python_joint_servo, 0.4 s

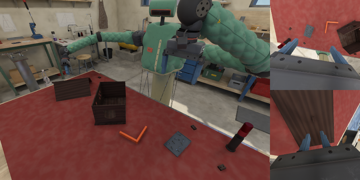R joints 70 81 -76 97 -65 58 -142, 752 -562 910, 33 52 -79, 41 67 62, 34. L joints 99 64 -71 99 99 -115 38, 722 462 1225, 0 0 -100, 0 -100 0, 110. Torso joints 615. Base. Camera 1141 603 1434, -63 -53 -56, -65 76 1
right.servo_j([1.215, 1.408, -1.323, 1.689, -1.128, 1.006, -2.486])
right.gripper.move(0.034)
left.servo_j([1.723, 1.111, -1.242, 1.733, 1.722, -2.012, 0.666])
left.gripper.move(0.110)
torso.move(0.615)
base.move(0.000, 0.000, 0.000)

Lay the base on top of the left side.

right.servo_j([1.189, 1.407, -1.332, 1.731, -1.147, 0.956, -2.460])
right.gripper.move(0.024)
